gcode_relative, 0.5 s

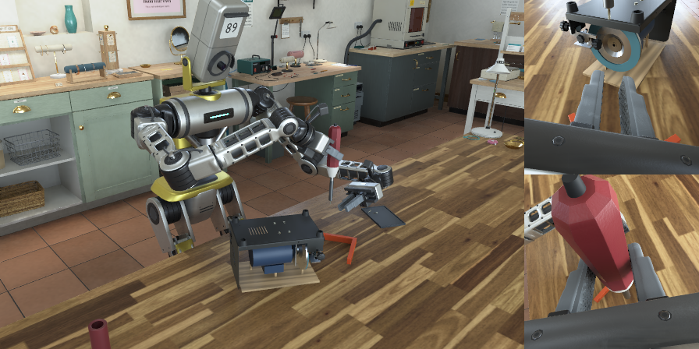R 498 110 1092, 14 81 -56, 99 -16 1, 33. L 496 184 901, 3 -98 -22, -96 3 -27, 17. Base. Camera 1279 -859 1531, -69 62 -38, 67 75 0

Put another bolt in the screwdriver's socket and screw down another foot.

T1 G91 G1 X-13.8 Y-60.3 Z-4.6 A-0.1 B0.5 C0.6 S23.6
T2 G91 G1 X-13.2 Y36.2 Z-30.4 A19.6 B-25.5 C-20.2 S15.4
